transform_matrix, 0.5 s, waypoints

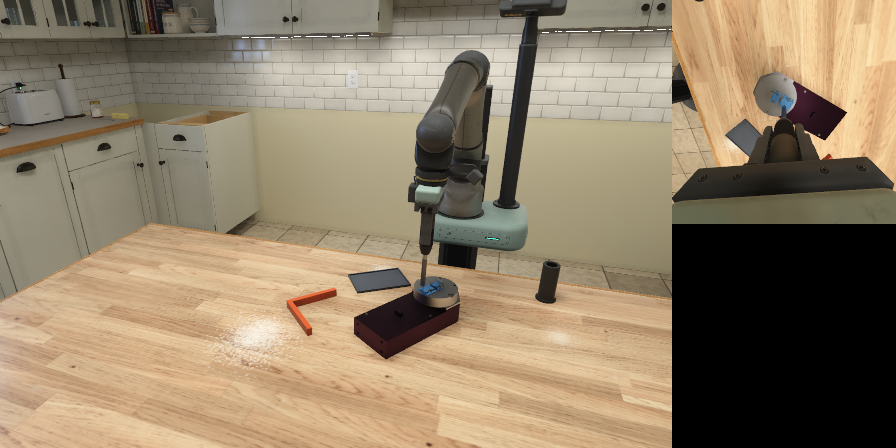R 618 -26 209, 1 -1 -100, 100 0 1, 30. Base. Camera 1518 95 608, -87 -32 -38, -34 94 -2
matrix: 0.002 1.000 0.007 0.618 1.000 -0.002 -0.013 -0.026 -0.013 0.007 -1.000 0.209; gripper: 0.030
base: 0.000 0.000 0.000

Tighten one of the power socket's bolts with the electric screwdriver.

matrix: 0.001 1.000 0.005 0.618 1.000 -0.001 -0.013 -0.026 -0.013 0.005 -1.000 0.207; gripper: 0.000
